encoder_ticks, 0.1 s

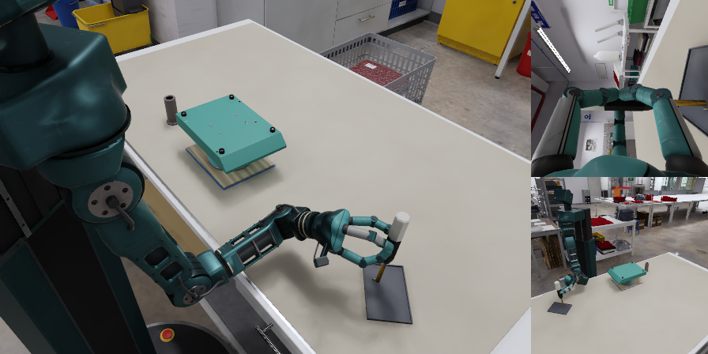R joints -55 10 90 -121 -75 -57, 517 247 153, 100 -4 -3, -1 49 -87, 16, tips 0 -9 144, 6 4 144, -29 17 153. Torso joints 546. Base. Camera 450 -329 813, -25 70 -67, 94 33 1
1426,2157,3073,670,1193,1399,16,0,-9,144,6,4,144,-29,17,153,546,0,0,2048

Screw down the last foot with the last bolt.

1426,2155,3064,667,1186,1410,2,0,-4,141,-7,-3,134,10,-5,129,546,0,0,2048
